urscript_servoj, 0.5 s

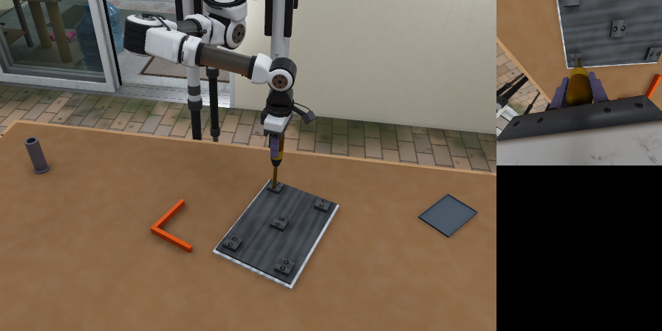R joints 29 107 -91 119 -76 81 9, 600 217 932, 0 0 -100, 98 -18 0, 35. Torso joints 620. Base. Camera 1552 299 1671, -75 -13 -64, -17 98 1
servoj([0.5120, 1.8643, -1.5926, 2.0826, -1.3244, 1.4114, 0.1551])
rq_move(173)
set_torso([0.620])
set_base([0.000, 0.000, 0.0000])

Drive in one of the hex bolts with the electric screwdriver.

servoj([0.5123, 1.8576, -1.6015, 2.0851, -1.3335, 1.4032, 0.1557])
rq_move(253)
